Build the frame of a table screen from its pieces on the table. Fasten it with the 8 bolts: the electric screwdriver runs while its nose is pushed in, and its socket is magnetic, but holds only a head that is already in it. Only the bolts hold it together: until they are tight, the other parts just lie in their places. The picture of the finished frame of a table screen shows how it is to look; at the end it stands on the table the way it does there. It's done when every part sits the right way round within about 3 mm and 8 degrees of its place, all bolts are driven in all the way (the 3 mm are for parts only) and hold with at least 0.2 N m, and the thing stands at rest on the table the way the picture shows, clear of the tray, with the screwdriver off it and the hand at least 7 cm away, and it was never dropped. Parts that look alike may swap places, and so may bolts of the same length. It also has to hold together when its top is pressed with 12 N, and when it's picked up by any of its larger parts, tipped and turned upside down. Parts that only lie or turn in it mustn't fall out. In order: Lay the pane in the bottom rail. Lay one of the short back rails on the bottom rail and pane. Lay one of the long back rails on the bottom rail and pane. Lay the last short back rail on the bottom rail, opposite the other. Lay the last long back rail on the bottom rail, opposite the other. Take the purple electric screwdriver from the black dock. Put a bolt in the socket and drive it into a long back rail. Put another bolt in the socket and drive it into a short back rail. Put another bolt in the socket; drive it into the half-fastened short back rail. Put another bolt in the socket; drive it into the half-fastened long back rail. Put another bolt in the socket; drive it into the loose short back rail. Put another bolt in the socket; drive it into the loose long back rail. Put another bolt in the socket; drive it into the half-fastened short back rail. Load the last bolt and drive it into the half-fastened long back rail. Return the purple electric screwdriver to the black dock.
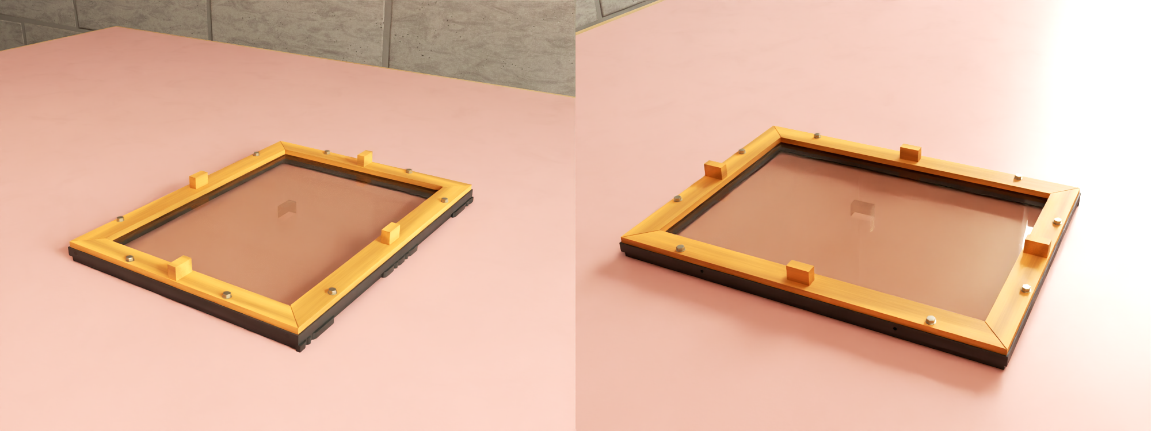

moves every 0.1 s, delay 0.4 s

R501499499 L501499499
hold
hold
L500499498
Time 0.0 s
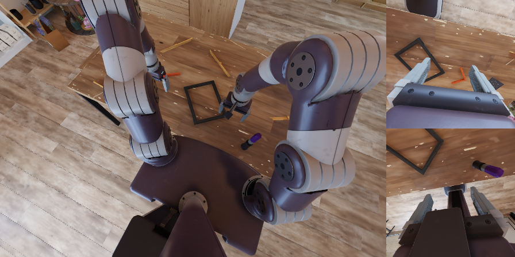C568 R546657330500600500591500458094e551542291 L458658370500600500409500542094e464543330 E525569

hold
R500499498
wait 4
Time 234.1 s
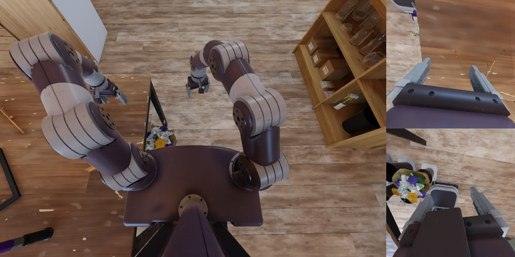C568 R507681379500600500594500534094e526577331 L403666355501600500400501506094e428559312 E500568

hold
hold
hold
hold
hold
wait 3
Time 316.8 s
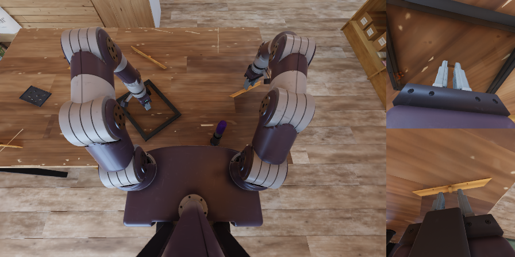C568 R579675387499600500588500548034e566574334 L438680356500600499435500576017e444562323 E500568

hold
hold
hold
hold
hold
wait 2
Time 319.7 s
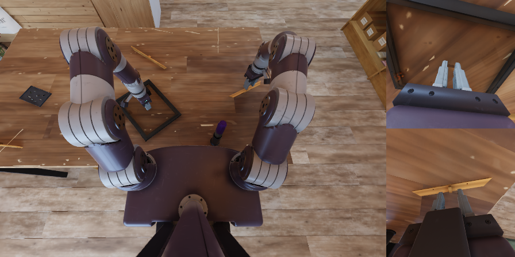C568 R579675387499600500588500548034e566574334 L439680356501600500435501576017e444561323 E500568

hold
L499499499
L500499500500500501500
L500500499
hold
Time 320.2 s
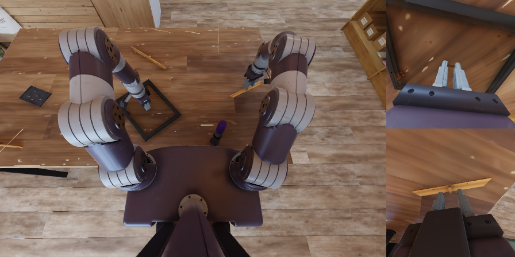C568 R579675387499600500588500548034e566574334 L438680356501600500435501576017e444562322 E500568

hold
L501499499500500501500
hold
hold
L500499499
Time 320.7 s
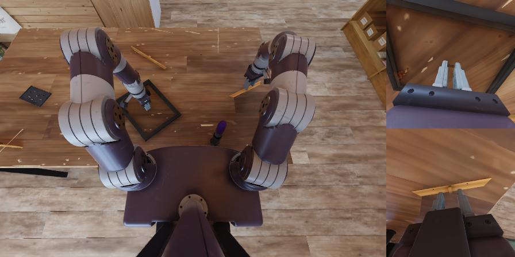C568 R579675387499600500588500548034e566574334 L438681356500600500435500576017e444562323 E500568

hold
hold
hold
hold
hold
hold
hold
hold
hold
hold
hold
L500499499500500500500
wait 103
R500500499500500499500
R499502499
R499506500499500499500
R499509500498501499500
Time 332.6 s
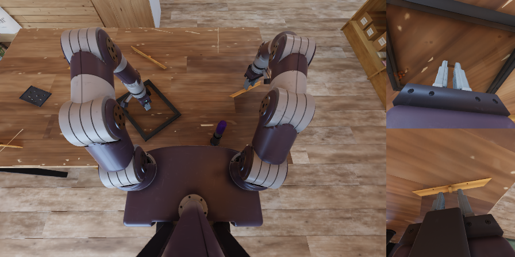C568 R579675387499600500587500548034e566574334 L438681356500600500435500576017e444562323 E500568

R499510500
R500509499
R500508499500500499500
R500506499
R500505499500500500500
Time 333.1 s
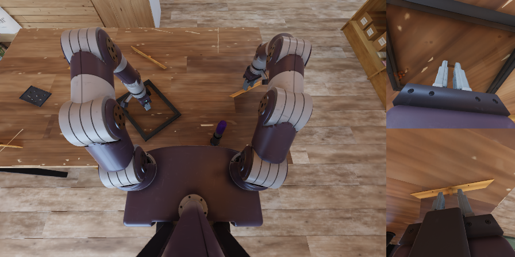C568 R579678388501600498588500548034e565577335 L438681356500600500435500576017e444562323 E500568

R500503499
hold
hold
R500499499500500500466
hold
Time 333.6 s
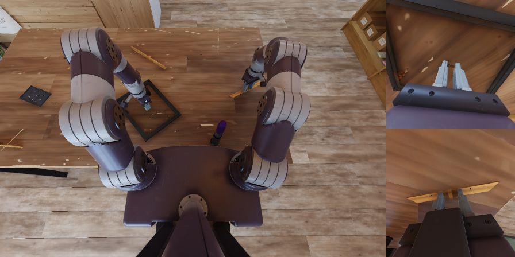C568 R579682388502600498588500548034e565580337 L438681356500600500435500576017e444562323 E500568

hold
hold
hold
hold
hold
hold
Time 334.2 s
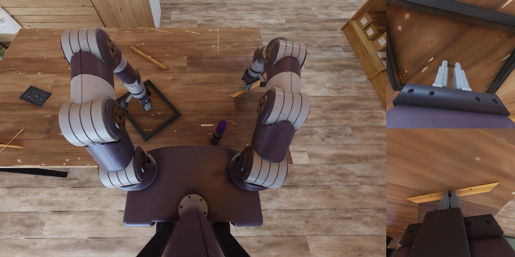C568 R579682388502600498588500548007e565580337 L438681356500600500435500576017e444562323 E500568

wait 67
R500498499
R499496499
R499493498
R500487498
R500482499 L500500499500500500517
R500480500
R499481500
R500485500
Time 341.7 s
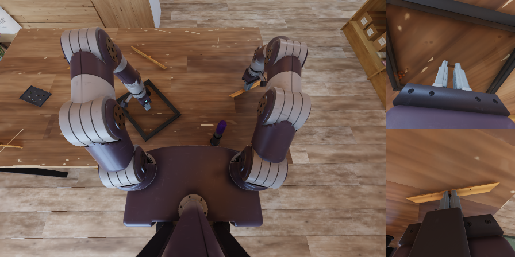C568 R578681387502600498588500548007e565579336 L438681356500600500435500576017e444562323 E500568

R500490500
R500494500 L500498500
L500496500
L500492499
L500488499
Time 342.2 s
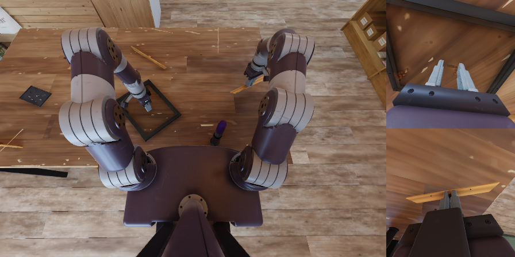C568 R578672388502600498588500548007e565573334 L438681356500600500435500576034e444562323 E500568

L500484499
L499483499
L499486499
L500491499
hold
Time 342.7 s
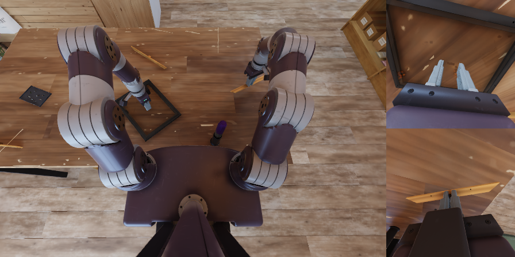C568 R578671388502600498588500548007e565573334 L438677356500600500435500576034e444560322 E500568

L500498499
hold
hold
hold
hold
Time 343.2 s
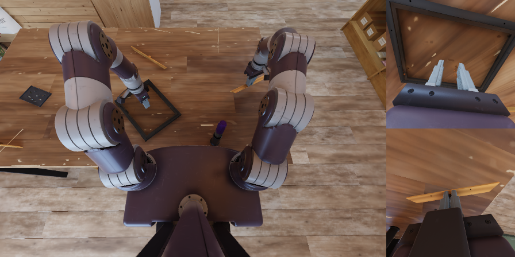C568 R578671388502600498588500548007e565573334 L438672356500600500435500576034e445556319 E500568

B500501500
B500506500
B501513500
B501520500
R497498499 B501528500
B501535501
B501542501
B501548501
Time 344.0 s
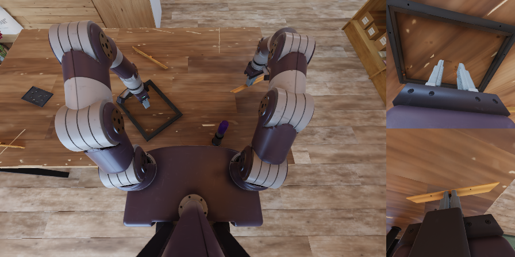C568 R578671388501600498588500548007e565573334 L438672356499600500435500576034e445556319 E500568

B502554500
B502558500
B502562501
B502566501
B502570501
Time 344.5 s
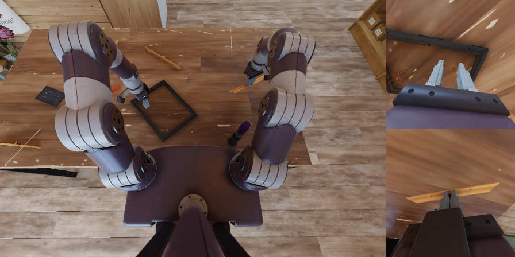C568 R578671388501600498588500548007e567573334 L438672356500600500435500576034e447556319 E500568

B502572501
B503572501
B503573501
B502572501
B502571500
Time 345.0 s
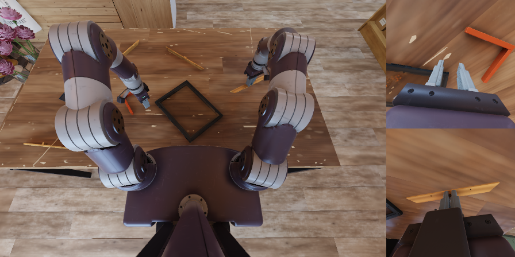C568 R578671388501600498588500548007e568573334 L438672356500600500435500576034e448556319 E500568

B502569500
B502566501
B502562501
B502558501
B502553501
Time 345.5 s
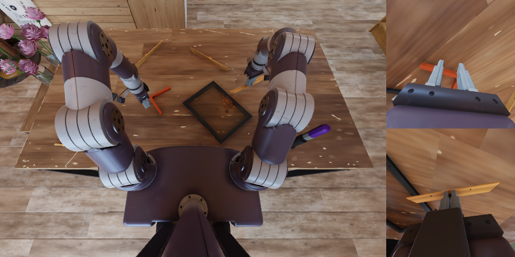C568 R578671388502600498588500548007e568573334 L438672356500600500435500576034e449556319 E500568

B502547500
B501541500
B501534500
B501526501
B501519501
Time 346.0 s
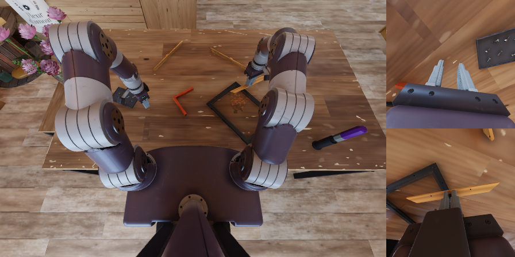C568 R579671388502600498588499548007e568573334 L439672356500600500435500576034e448556319 E500568

B500512500
hold
hold
hold
hold
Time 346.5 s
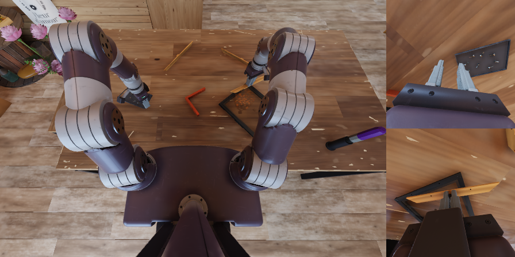C568 R579671388502600498588499548007e566573334 L439672356500600500435500576034e446556319 E500568

hold
hold
hold
hold
hold
